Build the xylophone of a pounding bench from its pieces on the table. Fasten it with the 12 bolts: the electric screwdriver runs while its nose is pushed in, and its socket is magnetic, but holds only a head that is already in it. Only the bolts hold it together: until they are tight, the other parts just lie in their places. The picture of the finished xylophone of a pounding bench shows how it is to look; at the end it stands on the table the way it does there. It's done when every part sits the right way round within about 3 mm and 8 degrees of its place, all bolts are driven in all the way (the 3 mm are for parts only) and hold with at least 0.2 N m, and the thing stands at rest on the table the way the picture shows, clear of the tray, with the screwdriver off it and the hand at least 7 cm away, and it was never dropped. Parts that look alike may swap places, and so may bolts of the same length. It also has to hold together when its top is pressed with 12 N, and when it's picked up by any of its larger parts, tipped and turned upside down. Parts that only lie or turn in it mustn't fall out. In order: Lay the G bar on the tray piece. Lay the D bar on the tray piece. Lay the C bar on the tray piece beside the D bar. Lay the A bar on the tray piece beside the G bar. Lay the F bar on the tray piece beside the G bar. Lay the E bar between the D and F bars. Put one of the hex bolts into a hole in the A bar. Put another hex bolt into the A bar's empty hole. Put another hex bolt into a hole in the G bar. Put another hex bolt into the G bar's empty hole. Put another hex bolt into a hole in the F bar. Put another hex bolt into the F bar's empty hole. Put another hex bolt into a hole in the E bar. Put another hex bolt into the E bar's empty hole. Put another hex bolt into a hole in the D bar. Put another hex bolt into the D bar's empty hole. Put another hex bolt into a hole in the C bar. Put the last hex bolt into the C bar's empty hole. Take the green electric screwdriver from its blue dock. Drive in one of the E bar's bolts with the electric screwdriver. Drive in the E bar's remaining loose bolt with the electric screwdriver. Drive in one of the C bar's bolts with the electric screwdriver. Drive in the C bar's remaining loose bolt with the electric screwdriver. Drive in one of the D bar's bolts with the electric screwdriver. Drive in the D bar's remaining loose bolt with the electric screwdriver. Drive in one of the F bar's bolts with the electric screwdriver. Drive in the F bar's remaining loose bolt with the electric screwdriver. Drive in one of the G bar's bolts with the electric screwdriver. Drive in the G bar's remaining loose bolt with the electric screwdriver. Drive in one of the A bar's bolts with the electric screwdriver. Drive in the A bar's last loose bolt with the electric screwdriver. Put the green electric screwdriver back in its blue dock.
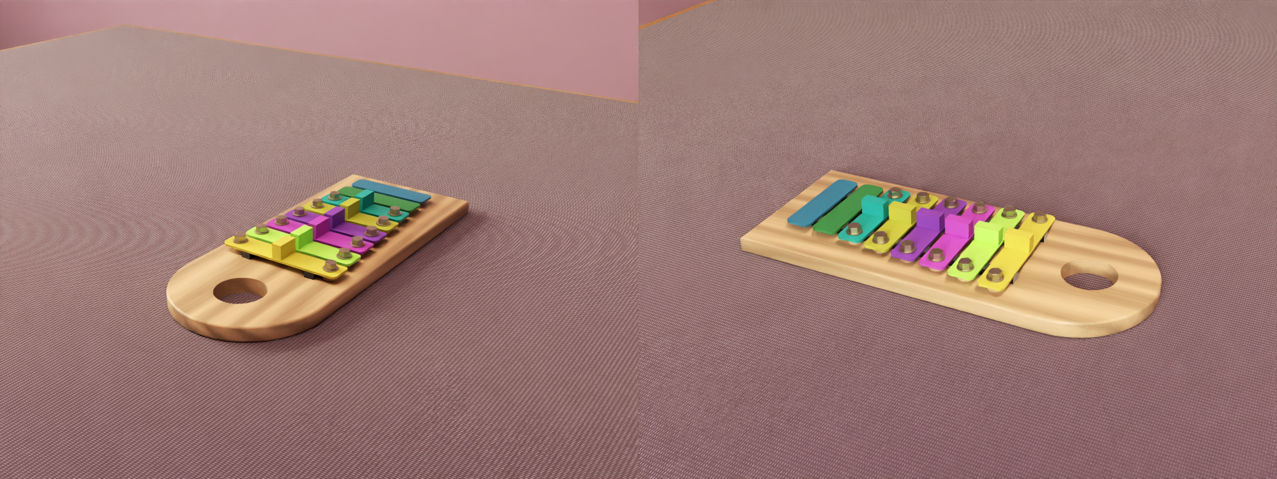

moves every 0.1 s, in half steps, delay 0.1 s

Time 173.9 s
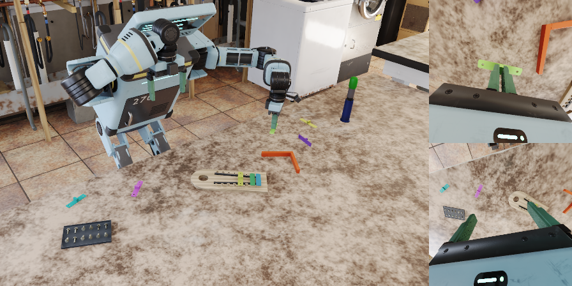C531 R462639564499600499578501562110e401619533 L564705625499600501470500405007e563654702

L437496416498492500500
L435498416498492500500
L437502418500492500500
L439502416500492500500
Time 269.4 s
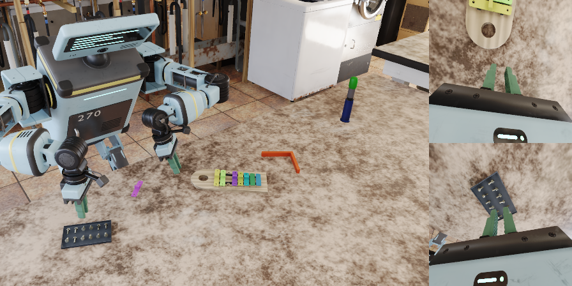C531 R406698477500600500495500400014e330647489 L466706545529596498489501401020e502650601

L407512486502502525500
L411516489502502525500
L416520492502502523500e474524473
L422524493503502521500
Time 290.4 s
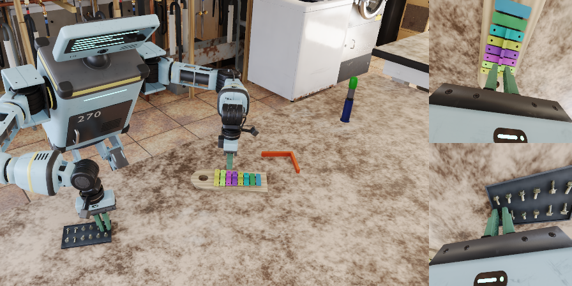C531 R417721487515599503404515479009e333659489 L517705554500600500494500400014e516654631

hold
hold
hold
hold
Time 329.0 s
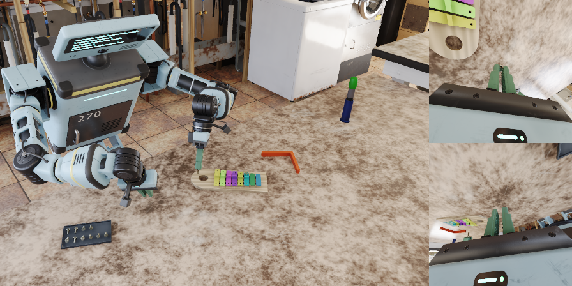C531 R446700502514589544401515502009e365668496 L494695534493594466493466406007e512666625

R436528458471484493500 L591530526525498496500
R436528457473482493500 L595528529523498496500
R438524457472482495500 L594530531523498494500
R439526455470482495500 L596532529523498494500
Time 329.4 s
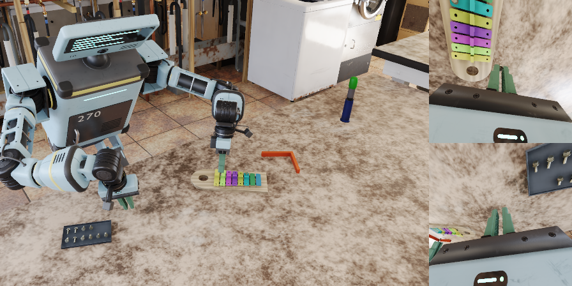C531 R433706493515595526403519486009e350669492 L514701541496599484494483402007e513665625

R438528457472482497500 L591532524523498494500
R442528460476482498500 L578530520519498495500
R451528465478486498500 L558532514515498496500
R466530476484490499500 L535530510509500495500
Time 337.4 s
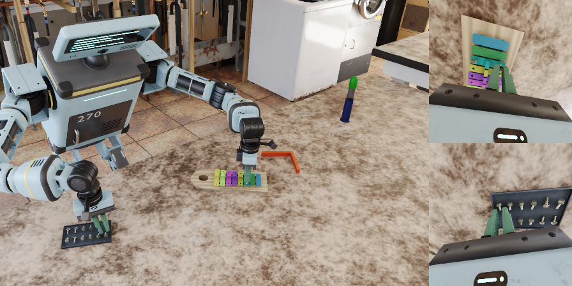C531 R418718482515599505407516468009e334672492 L534714546500600500495500400007e511664620

R502510500 L498502500
R502510500
R500510500
R500508500 L502502500
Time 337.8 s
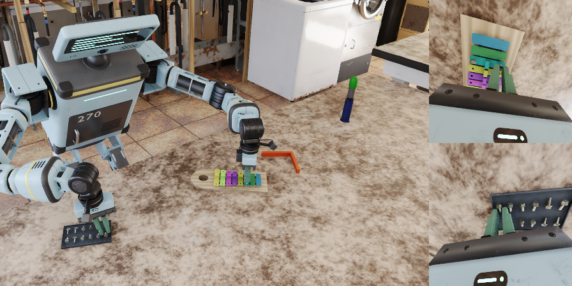C531 R418721482515599505406516468009e334673492 L533714546500600500495500400007e511664620

R500506500 L504504501
L500508502
R500500500500500500490 L498510502
R500500500 L498508500
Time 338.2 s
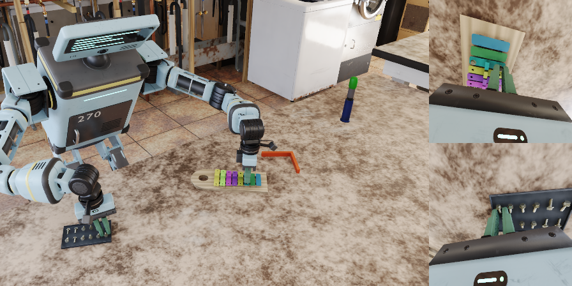C531 R418721482515599505406516468009e334673492 L533716546500600500495500400007e511665620

L498504498
L502502498
L504502501
L502502500
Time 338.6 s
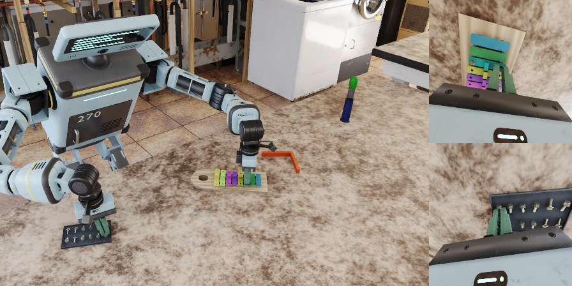C531 R418721482515599505406516468004e334673492 L533716546500600500495500400007e511665619

L500504500
hold
hold
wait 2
Re507528509 Le478562488
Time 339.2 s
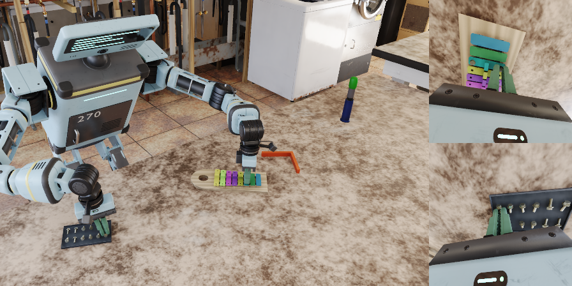C531 R418721482515599505406516468004e334673492 L533716546500600500495500400007e511665620

hold
hold
L502504502
hold
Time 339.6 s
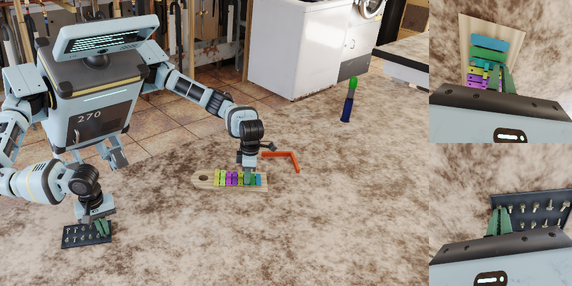C531 R418721482515599505406516468004e335677493 L533716546500600500495500400007e508673618

hold
hold
hold
hold
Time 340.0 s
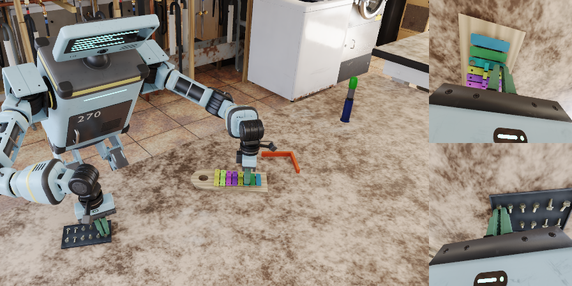C531 R418721482515599505406516468004e335677493 L533716546500600500495500400007e508673618

hold
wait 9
L500504500500500500514
L500504500500500500509
hold
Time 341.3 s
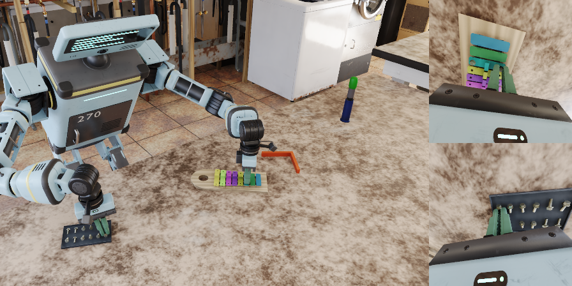C531 R418721482515599505406516468004e335677493 L533716546500600500495500400020e508673618

L500498500
hold
R500494500 L500494500
R502486500 L500488500
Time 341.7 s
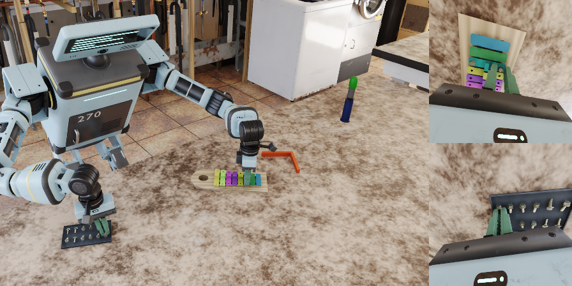C531 R418721482515599505406516468004e335677493 L533716546500600500495500400016e508673618

R504476503 L494476499500502500500
R507470507498496498500 L489468496500504502500
R514466513497490495500 L479468490501506506500
R521468520495484491500 L468468484500510510500
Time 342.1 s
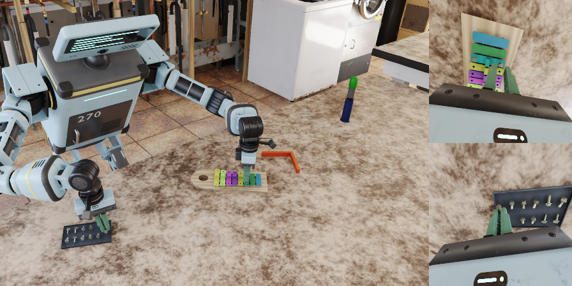C531 R419716483516599504407517466004e336675493 L532711546499600500493500400016e508671617

R532474528494476487500 L457470480500514512500
R539482531493472484500 L451474479500514514500e493484481
R543482532493470484500 L447478477499516516500e497474483
R543482534491470484500 L449478479499516516500e500470486
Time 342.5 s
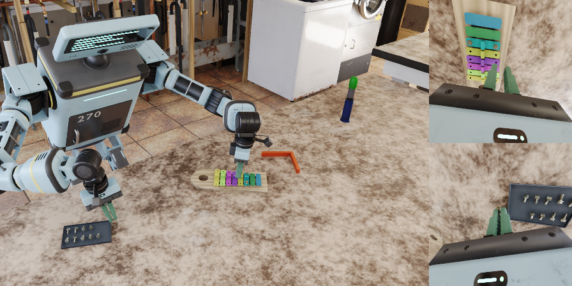C531 R426710489525597503417523449004e338674493 L522705541489599500483498401016e507667613

R543482536489470484500 L448478481497516516500
R544482536487472483500 L447474479497516516500e495476483
R544482536487472483500 L445476476497516516500
R544484536487470483500 L447476477497516516500e493480481
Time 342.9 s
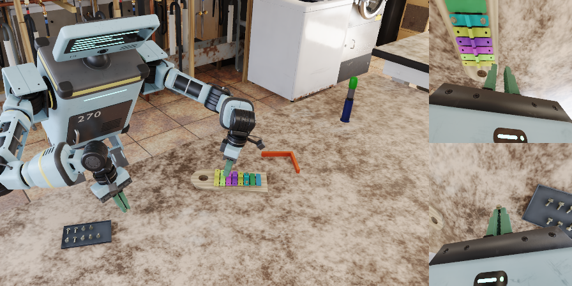C531 R436707497535593502433527431004e343675493 L511699537478598501472494404016e506662609

R545486534487470483500 L447480479495516515500e495482485
R545482534485472483500 L448478481495516515500
R543480534483472483500 L448476481495516515500
R543486536482472485500 L449480479495514515500
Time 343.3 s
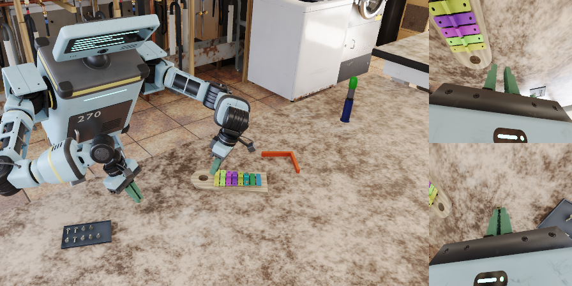C531 R445703505546589501453525415004e347676494 L500695532467594501461487409016e504660605

R543484534482474485500 L447478477495514515500
R543484536482474485500 L447478479493516517500
R544484536480474484500 L447478479493516517500
R546484536480474484500 L447478477493514515500
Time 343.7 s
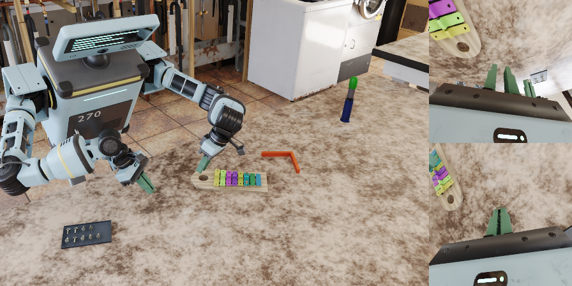C531 R455700512556583499474517405004e353676495 L488690527456590501453478414016e500660600

R545484534480476484500 L447480479493514515500
R541482531480478484500 L448482481493514515500
R534484526484482487500 L452490484494510511500
R525488521487486492500 L459498489494508509500e491504492
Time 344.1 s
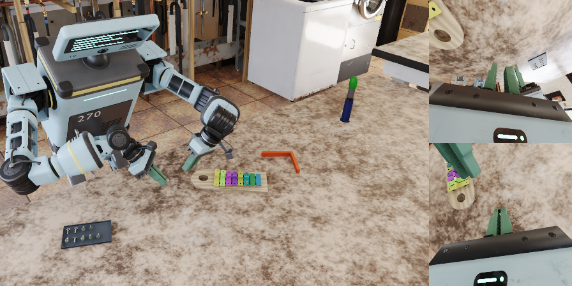C531 R464696519565576499492504400004e359676497 L477686523447585502448469421016e496661595

R514494511493492495500 L467510492
L476518496497502504500
L482520499
L490516500
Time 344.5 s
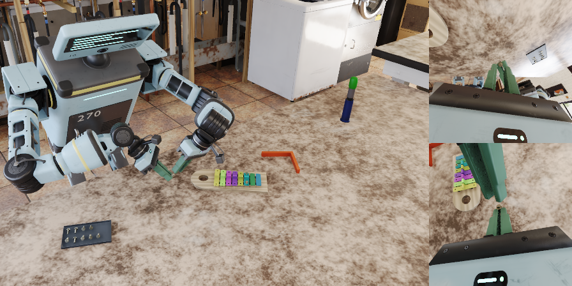C531 R466695521567574498497500400004e360676497 L471688521444583501446465423016e495663595

hold
L498502500
L500500500
hold
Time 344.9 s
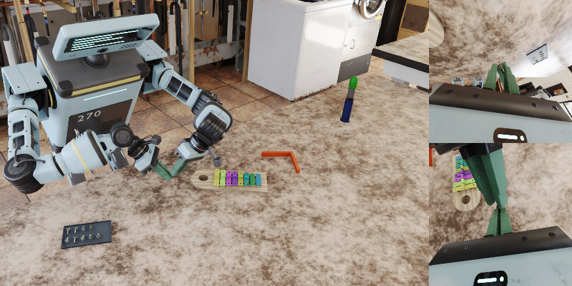C531 R466695521567574498497500400004e360676497 L470690521444583501447465423016e495664595

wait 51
L498500500502500500500
L498504500504496499500
L496506497506496499500
L494508499
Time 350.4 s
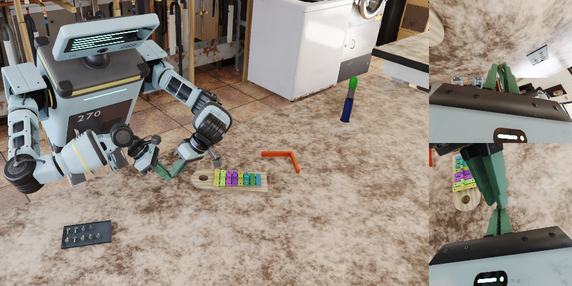C531 R466695521567574498497500400004e360676497 L469691521444583503448467421016e495664594

L494508499502498500500
hold
hold
L500500500500500500484
hold
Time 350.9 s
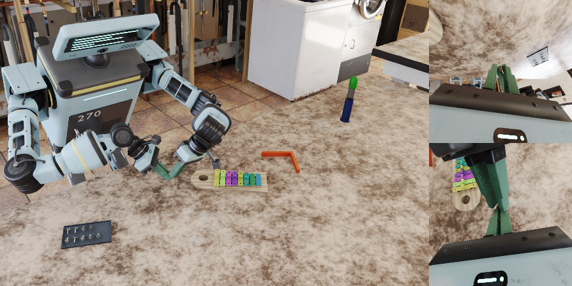C531 R466695521567574498497500400004e360676497 L468692521444583503449468420016e494665594

hold
hold
R500500500500500500514
R500500500500500500506
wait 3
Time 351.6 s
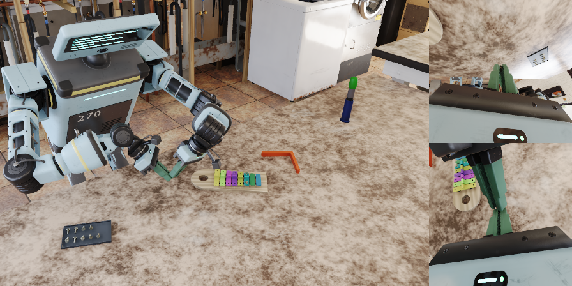C531 R466695521567574498497500400004e360676497 L468692521444583503449468420007e494665594

hold
hold
R496498501 L502496500
R490494500 L506490501
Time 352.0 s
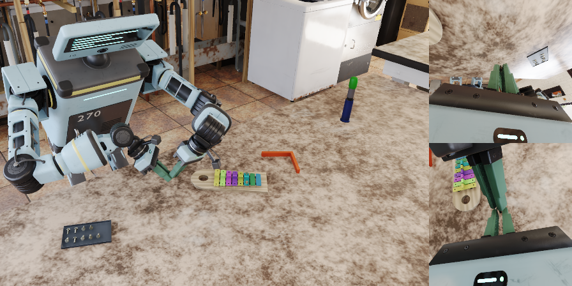C531 R466695521567574498497500400009e360676497 L469692521444583503449468420007e494664594

R480490497500502502500 L514484502500500498500
R472488495501504504500 L522482504
R463494490507508507500 L532486512503496494500
R455502480512512510500 L541494519504492490500e523484520
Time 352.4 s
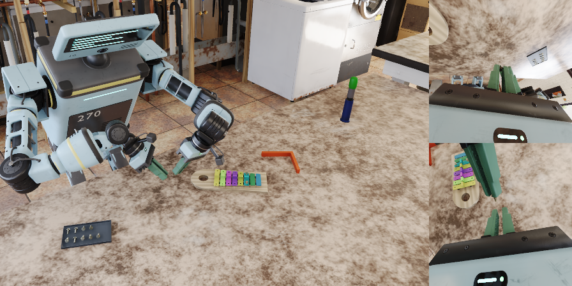C531 R460693520565576498494502400009e356675495 L473688522446584503449470420007e495662595

R452510471516518513500e466492488 L550504529506488487500e535480534
R449516465517524517500 L555514536507486485500
R448520463519526520500 L556520540507486483500
R448522463519526520500 L556520540507486483500
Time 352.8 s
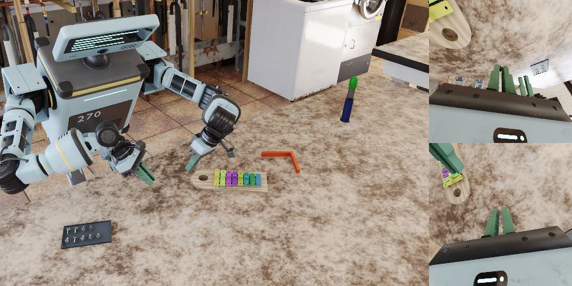C531 R449696513556583498477513404009e348673493 L484691529455589502454479414007e503660603

R448524463519528520500 L556520540507484483500
R450522463517528521500 L554522540507484485500
R450520463515528521500 L554522540507484485500e525498543
R448520461513530520500 L554524538505484483500
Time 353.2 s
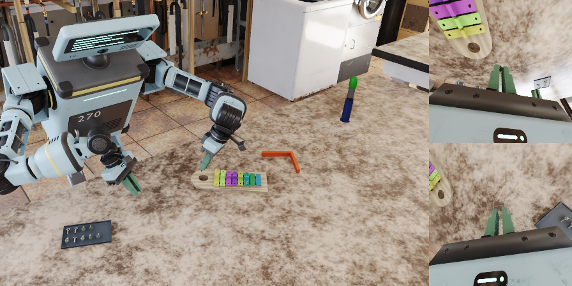C531 R438701505542591499455520413009e343673492 L496695538466594502463488408007e508660612

R450520461513530520500 L554520538503484482500
R454516462513530518500 L554518540505484483500
R454518462511530520500 L556518542505484483500
R452520461509530520500 L556518540503484484500
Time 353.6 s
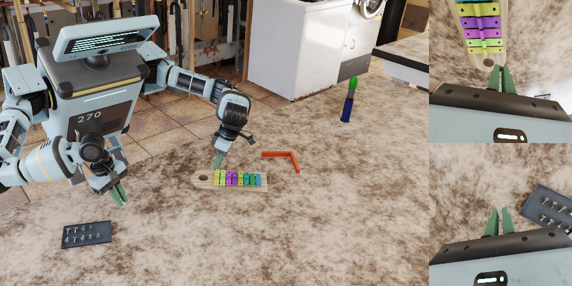C531 R428705496528596499434519427009e338673492 L508699547478598501473495404007e512661621

R450520461509530520500e480490499 L556518538501484484500
R450522461507532519500 L556520538501484482500
R450522459505532519500 L554520538501484482500
R448524461504532521500 L554522540501482484500
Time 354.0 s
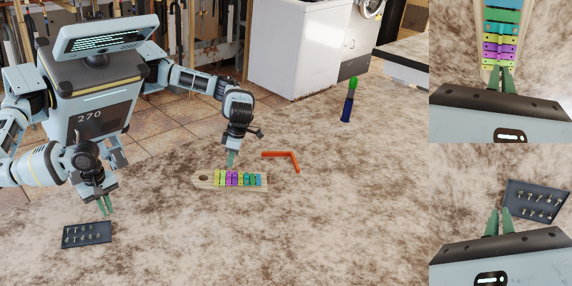C531 R417709488514599499417512446009e334671492 L520704555491600500485499401007e515661630

R452522463505530519500 L547522534500484486500
R459522469503526517500 L538522525500488490500
R470524476502520513500 L526524517501492492500e503500519
R480526484501512508500 L514526511
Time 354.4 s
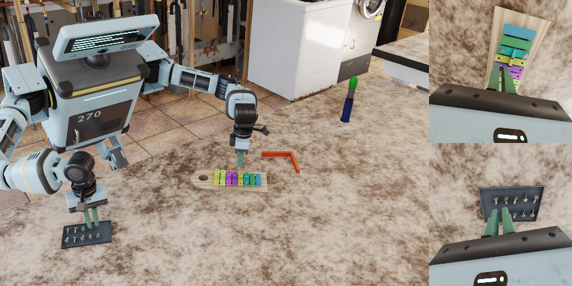C531 R408714481502600500407502464009e332671492 L528709561499600500494500400007e516662637

R489526492499506504500 L505522505
R494522497 L502520502
R498514500 L500512500
L500504500
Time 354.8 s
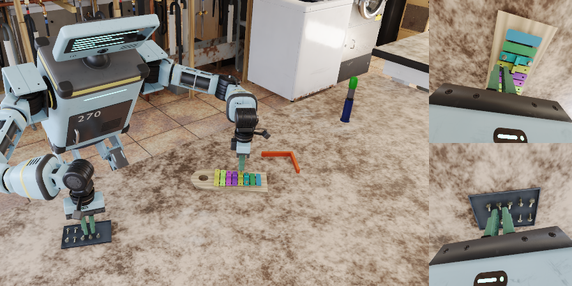C531 R407718480500600500406500466009e331673492 L529713562499600501495501400007e516663637

L500500500498500500500
hold
hold
hold
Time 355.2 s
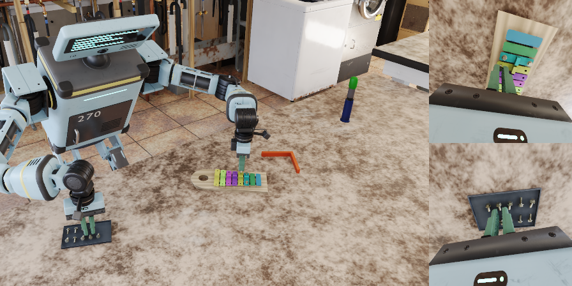C531 R407719480500600500406500466009e331673492 L529713562500600500495500400007e516663638

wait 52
L500502500
R502502500 L498506498
R502504500 L498510498
R500508500 L500508498
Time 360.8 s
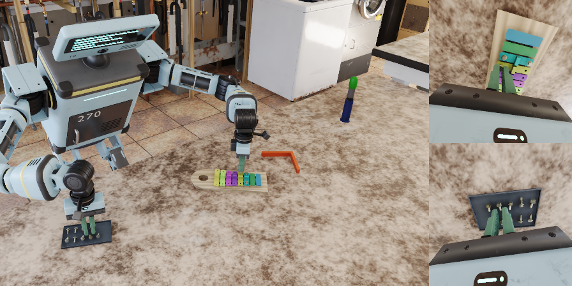C531 R407719480500600500406500466009e331673492 L529714562500600500495500400007e516664637

R500510500 L504504501
R500510500 L501504504
R500510500500500502500 L499504504
R500508500 L498506502
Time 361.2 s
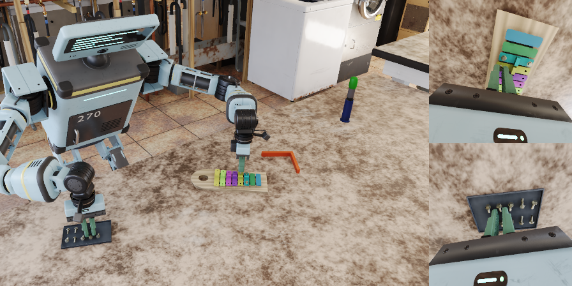C531 R407721480500600500406500466009e331674493 L529714562500600500495500400007e516664638

R500506500 L498504498
L500508498
R500502500500500500490 L504510501
R500500500 L502508502
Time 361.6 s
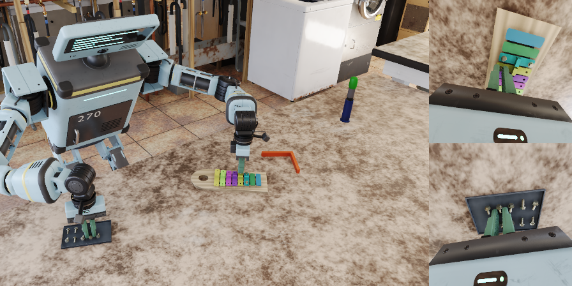C531 R407722480500600500406500466006e332674493 L529716562499600500494500400007e516665638

L500504502
L498502500
L498502498
L500504498
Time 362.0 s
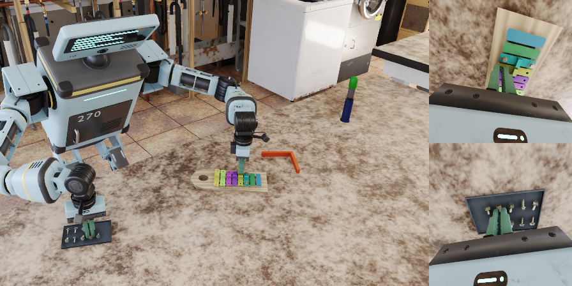C531 R407722480500600500406499466004e332674493 L529716562500600500495500400007e516665638

L502504500
hold
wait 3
Re503520507 Le480568488
hold
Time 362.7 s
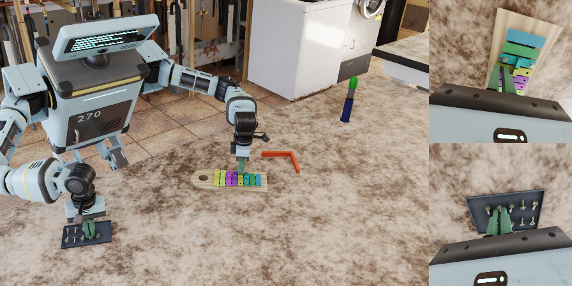C531 R407722480500600500406499466004e332676493 L529716562500600500494500400007e515669637

hold
hold
hold
hold
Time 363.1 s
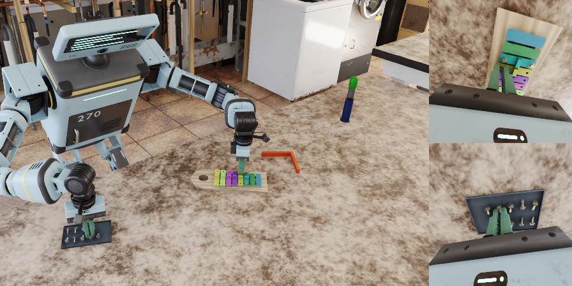C531 R407722480500600500406500466004e332677494 L529716562499600500495500400007e513673636

hold
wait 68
L502504500500500500515
L502504500500500500509
hold
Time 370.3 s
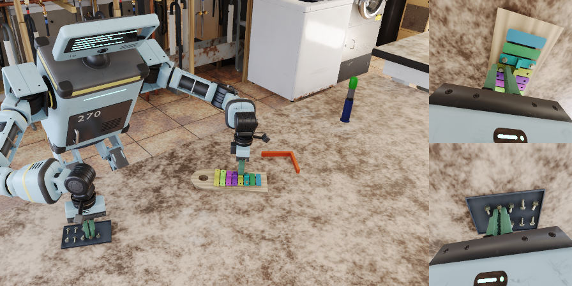C531 R407722480499600500406499466004e332677494 L529717562499600500495500400021e513674636

R500496500 L500494500
R500488498 L500486500
R502478500500498498500 L496478497
R506470503 L491472492500502502500
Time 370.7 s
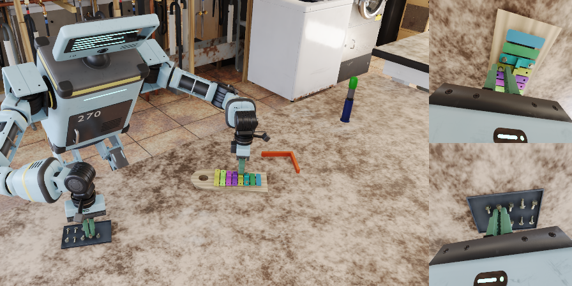C531 R407719480500600500406500465004e332676493 L529714562500600500495500400016e513673636

R514468511499492496500 L482468487501506506500
R525468519499484492500 L473466481501508508500e502482478
R538474527498478486500 L462470473500510510500e502474476
R547478533497474481500 L453474467500510514500
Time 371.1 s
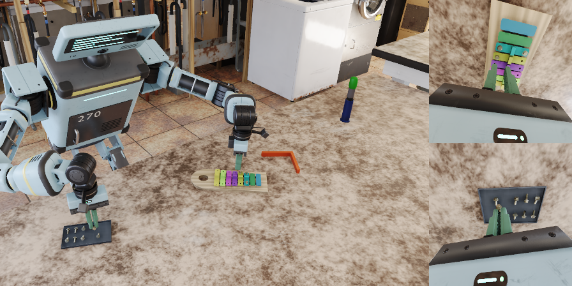C531 R412713484507600500410506456004e334674493 L523707558494600500489499401016e514669632

R553482536497470481500 L451478465499512516500e496482467
R557482536495468481500 L449480467499512516500e495478469
R556482538493470481500 L449478467499512516500
R554482540493470481500 L447474464497512516500e492478466
